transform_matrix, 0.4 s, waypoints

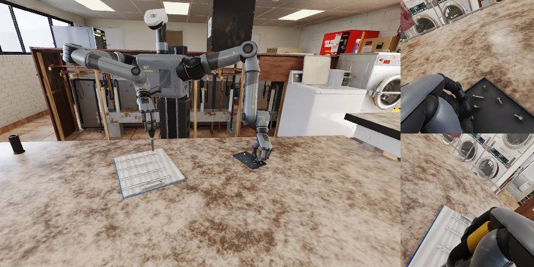R 391 85 933, 2 4 -100, 82 57 4, 27, tips 17 27 123, 26 70 124, 6 70 124, -14 42 56. L 278 604 767, 10 -23 -97, -83 -55 5, 2, tips 17 -33 107, 25 -59 109, 6 -44 75, -13 -40 67. Base. Camera 1150 526 1245, -90 -23 -38, -26 97 2
right matrix: -0.572 0.820 0.018 0.391 0.820 0.571 0.037 0.085 0.020 0.036 -0.999 0.933; gripper: 0.027; thumb: 0.017 0.027 0.123; index: 0.026 0.070 0.124; middle: 0.006 0.070 0.124; ring: -0.014 0.042 0.056
left matrix: 0.544 -0.833 0.098 0.278 -0.802 -0.551 -0.231 0.604 0.247 0.047 -0.968 0.767; gripper: 0.002; thumb: 0.017 -0.033 0.107; index: 0.025 -0.059 0.109; middle: 0.006 -0.044 0.075; ring: -0.013 -0.040 0.067
base: 0.000 0.000 0.000

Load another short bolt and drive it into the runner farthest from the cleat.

right matrix: -0.572 0.820 0.019 0.391 0.820 0.571 0.037 0.085 0.020 0.037 -0.999 0.934; gripper: 0.011; thumb: 0.021 0.061 0.109; index: 0.026 0.054 0.120; middle: 0.005 0.053 0.117; ring: -0.013 0.042 0.056
left matrix: 0.544 -0.833 0.098 0.277 -0.802 -0.551 -0.230 0.605 0.245 0.047 -0.968 0.765; middle: 0.006 -0.044 0.074; ring: -0.013 -0.041 0.067
